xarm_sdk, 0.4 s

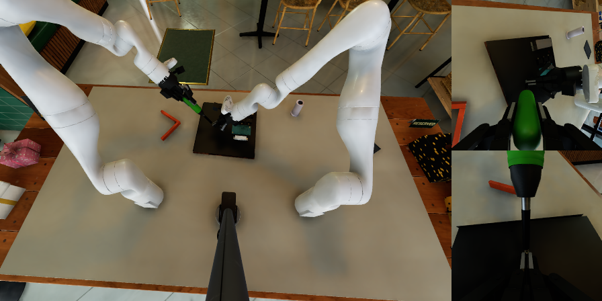R 422 75 56, 11 63 -77, 98 -17 0, 2. L 443 193 188, -8 -57 -82, -30 -77 57, 31. Camera -98 3 805, 45 2 -89, 5 -100 0
right.set_servo_cartesian([422.1, 75.2, 55.5, 179.9, -39.6, 80.0])
right.set_gripper_position(21)
left.set_servo_cartesian([443.2, 193.3, 188.2, 145.2, -6.6, -16.9])
left.set_gripper_position(313)

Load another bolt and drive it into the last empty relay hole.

right.set_servo_cartesian([421.9, 78.3, 61.2, 180.1, -39.5, 79.9])
right.set_gripper_position(2)
left.set_servo_cartesian([443.1, 193.6, 188.9, 145.1, -6.7, -16.9])
left.set_gripper_position(216)
